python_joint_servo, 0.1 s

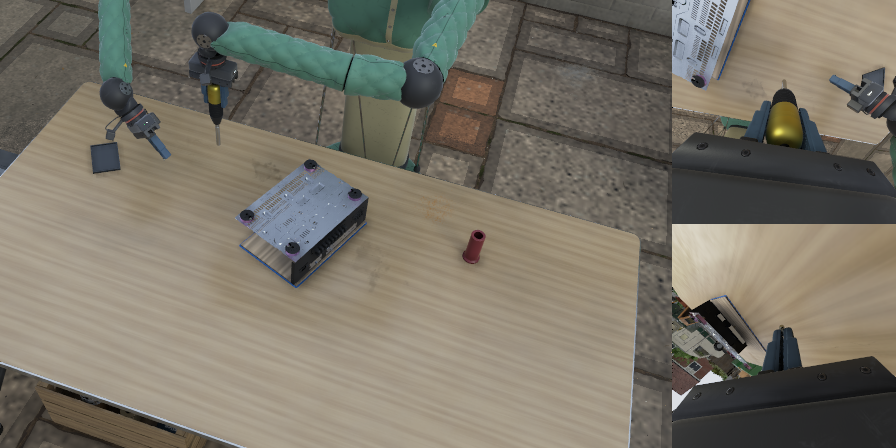R joints 73 74 -97 98 -53 48 29, 716 -445 90, 13 67 -73, -43 -62 -66, 2. L joints 88 1 -84 87 -92 96 -94, 694 -286 325, 0 0 -100, 0 -100 0, 37. Torso joints 714. Base. Camera 1972 364 1554, -62 -15 -77, -31 95 7
right.servo_j([1.276, 1.284, -1.690, 1.711, -0.917, 0.844, 0.503])
right.gripper.move(0.002)
left.servo_j([1.540, 0.017, -1.462, 1.526, -1.614, 1.671, -1.637])
left.gripper.move(0.037)
torso.move(0.714)
base.move(0.000, 0.000, 0.000)

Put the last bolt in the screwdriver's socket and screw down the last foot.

right.servo_j([1.205, 1.290, -1.624, 1.728, -0.825, 0.807, 0.207])
right.gripper.move(0.005)
left.servo_j([1.541, 0.016, -1.461, 1.525, -1.612, 1.673, -1.637])
left.gripper.move(0.001)
